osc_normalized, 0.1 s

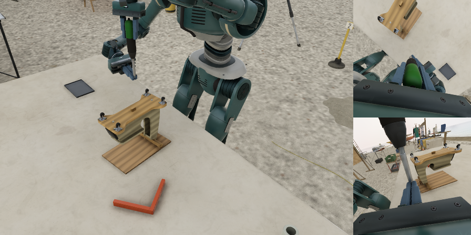R 360 -68 183, 1 97 -23, 100 -1 1, 2. L 363 -57 365, 10 8 -99, 57 -82 -1, 34. Base. Camera 899 927 800, -49 -64 -60, -79 61 0

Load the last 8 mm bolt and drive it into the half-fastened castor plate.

[-0.001, 0.001, -0.003, 0.074, 0.003, 0.013, 1.00, 0.000, 0.000, 0.000, 0.000, 0.000, 0.000, 1.00, 0.000, 0.000, 0.000]
